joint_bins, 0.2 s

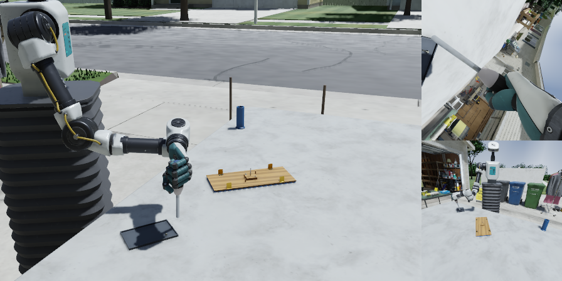R joints 17 10 69 -63 -89 1, 385 -490 185, -66 -72 -22, 75 -62 -22, 0, tips 35 64 102, 20 38 67, 5 35 68, -9 32 63, -23 34 57. Torso joints 430. Base. Camera 437 -1500 692, 8 93 -35, 100 -9 -1

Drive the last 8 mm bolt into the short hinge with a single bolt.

128 128 128 128 128 128 0 128 128 128 128 128 128 128 128 128 128 128 128 128 128 128 128 114 111 128
